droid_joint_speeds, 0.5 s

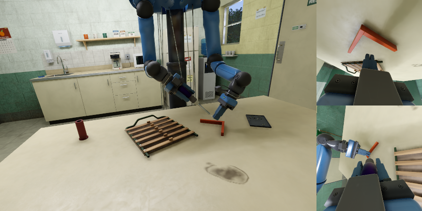R joints -7 4 96 47 -81 -19, 497 -2 194, 17 75 -63, 50 -62 -60, 40. L joints 6 10 74 32 -88 82, 490 140 66, 1 -53 -85, 100 0 1, 2. Torso joints 774. Base. Camera 1224 -130 412, -94 -4 -33, -2 100 -8

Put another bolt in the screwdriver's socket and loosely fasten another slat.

[0.00, 0.00, 0.00, 0.00, 0.00, 0.00, 0.68, 0.09, -0.04, 0.14, -0.17, -0.09, 0.04, 1.00, 0.000, 0.000, 0.000, 0.000]
